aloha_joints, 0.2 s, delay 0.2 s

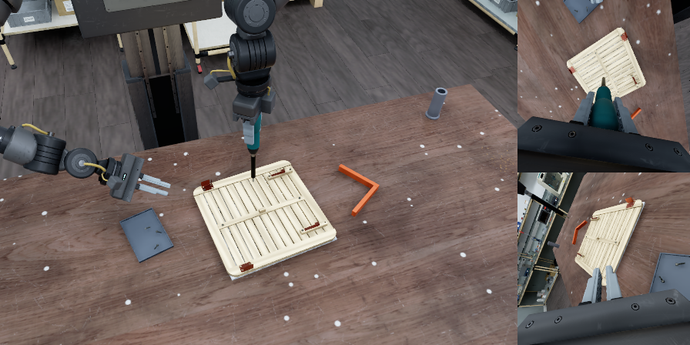R joints 53 44 -107 107 1 -4 -89, 418 -74 134, 22 83 -51, 63 -52 -58, 10. L joints 114 15 -124 108 -58 14 -128, 495 140 334, 0 0 -100, -79 61 0, 34. Torso joints 869. Base. Camera 1189 -86 1007, -63 22 -74, 32 95 1
[1.993, 0.266, -2.162, 1.891, -1.009, 0.250, -2.231, 0.31, 0.922, 0.760, -1.873, 1.859, 0.012, -0.066, -1.552, 0.09, 0.869, 0.000, 0.000, 0.000]

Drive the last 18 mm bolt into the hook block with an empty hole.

[1.919, 0.432, -2.221, 1.754, -1.039, 0.226, -2.319, 0.00, 1.006, 0.737, -1.837, 1.906, -0.280, -0.258, -0.930, 0.09, 0.868, 0.000, 0.000, 0.000]
